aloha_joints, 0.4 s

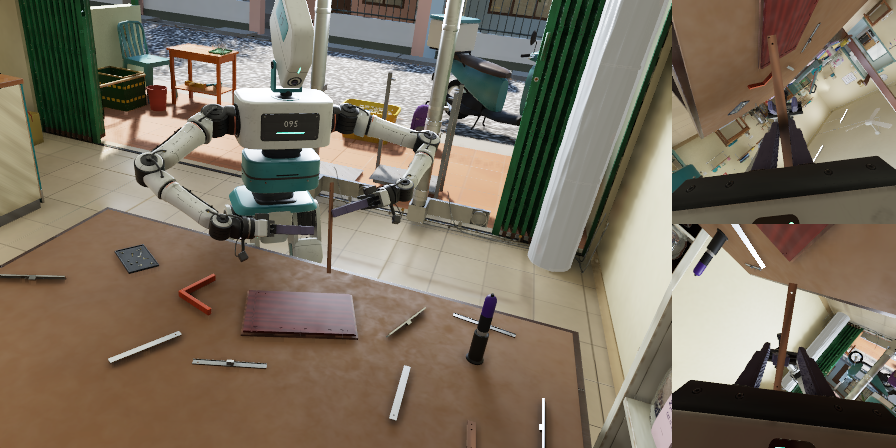R joints 66 49 -89 88 -10 46 45, 484 -30 950, 3 99 -13, -87 -4 -49, 50. L joints 69 63 -88 106 -13 36 51, 457 66 989, 14 -97 -17, 87 4 49, 18. Torso joints 338. Base. Camera 1796 -477 1703, -82 34 -46, 34 94 9
[1.212, 1.097, -1.540, 1.851, -0.220, 0.635, 0.897, 0.14, 1.160, 0.851, -1.550, 1.540, -0.169, 0.811, 0.778, 0.39, 0.338, 0.000, 0.000, 0.000]

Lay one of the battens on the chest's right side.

[1.212, 1.096, -1.540, 1.850, -0.220, 0.636, 0.896, 0.00, 1.155, 0.781, -1.553, 1.527, -0.179, 0.762, 0.784, 0.29, 0.338, 0.000, 0.000, 0.000]
